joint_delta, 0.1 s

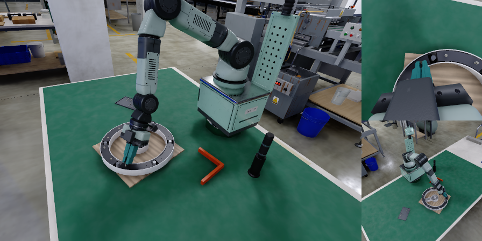R joints 13 58 20 112 -8 -15 -27, 534 55 61, 47 27 -84, 49 -87 -1, 6. Camera 659 572 616, -45 -68 -58, -85 52 6

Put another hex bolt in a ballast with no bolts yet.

R500503499499499498500494
